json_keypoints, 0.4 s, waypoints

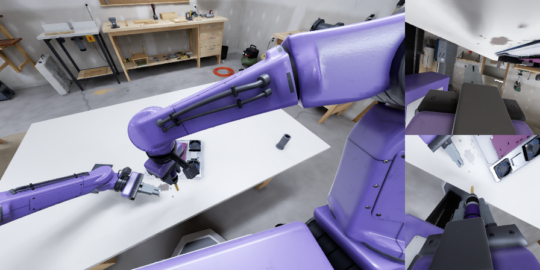R 325 34 262, 0 0 -100, 77 -63 0, 32. L 358 125 75, -30 -86 -41, 94 -33 -1, 2. Base. Camera 126 -17 659, 64 -15 -75, -22 -97 0
{"right": {"points": [324.3, 33.4, 382.1, 304.6, 50.3, 262.0, 344.9, 17.2, 262.1]}, "left": {"points": [393.7, 228.7, 124.4, 368.0, 121.8, 75.2, 347.1, 129.0, 75.4]}, "base": [0.0, 0.0, 0.000]}

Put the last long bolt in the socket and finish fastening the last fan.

{"right": {"points": [324.3, 33.1, 382.7, 317.0, 40.0, 262.7, 332.6, 27.3, 262.8]}, "left": {"points": [371.1, 171.0, 97.1, 344.1, 54.3, 83.2, 321.1, 62.2, 83.3]}}
